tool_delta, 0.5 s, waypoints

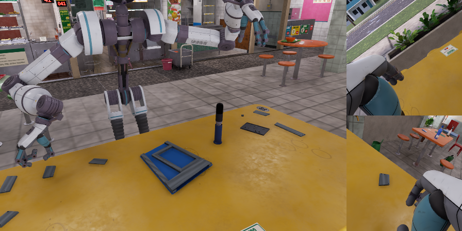R -596 595 843, 10 99 -13, -70 -2 -71, 27, tips 24 25 133, 25 91 135, 9 55 93. L 366 159 1192, 0 100 0, -43 0 90, 119, tips 21 14 152, 30 -130 154, 6 -130 154. Base. Camera 1458, -1 42 91, 100 3 0

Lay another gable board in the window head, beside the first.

R391611526490498558501t500500500i500500500m500499499 L500500500500500500500 B500500500
